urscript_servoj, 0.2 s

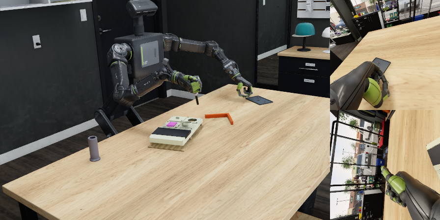R joints 44 33 -20 88 21 -41 143, 717 -289 285, 82 54 21, 56 -64 -52, 0, tips 64 95 80, 22 31 66, 5 28 63, -11 27 62, -28 39 71. L joints 73 48 -89 85 46 -46 86, 628 250 25, 15 -33 -93, -91 -41 -1, 0, tips 18 -38 106, 19 -51 108, 7 -44 67, -10 -41 60, -22 -41 55. Torso joints 337. Base. Camera 1712 -1724 731, -62 71 -32, 76 64 -6
servoj([0.7726, 0.5703, -0.3459, 1.5308, 0.3659, -0.7165, 2.4973]) # right
rq_move(255) # right
set_thumb([0.064, 0.095, 0.080]) # right
set_index([0.022, 0.031, 0.066]) # right
set_middle([0.005, 0.028, 0.063]) # right
set_ring([-0.011, 0.027, 0.062]) # right
set_little([-0.028, 0.039, 0.071]) # right
servoj([1.2793, 0.8433, -1.5593, 1.4845, 0.8009, -0.8065, 1.5035]) # left
rq_move(255) # left
set_thumb([0.018, -0.038, 0.106]) # left
set_index([0.019, -0.051, 0.108]) # left
set_middle([0.007, -0.044, 0.067]) # left
set_ring([-0.010, -0.041, 0.060]) # left
set_little([-0.022, -0.041, 0.055]) # left
set_torso([0.337])
set_base([0.000, 0.000, 0.0000])

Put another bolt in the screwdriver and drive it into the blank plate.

servoj([0.8722, 0.5088, -0.3839, 1.4130, 0.4718, -0.7108, 2.4965]) # right
set_thumb([0.064, 0.096, 0.080]) # right
set_index([0.022, 0.035, 0.062]) # right
set_middle([0.005, 0.033, 0.058]) # right
set_ring([-0.012, 0.030, 0.057]) # right
set_little([-0.028, 0.040, 0.070]) # right
servoj([1.2419, 0.8030, -1.5172, 1.5511, 0.6889, -0.8401, 1.6618]) # left
set_thumb([0.018, -0.040, 0.105]) # left
set_index([0.020, -0.049, 0.106]) # left
set_middle([0.006, -0.044, 0.067]) # left
set_little([-0.021, -0.040, 0.055]) # left
set_torso([0.336])
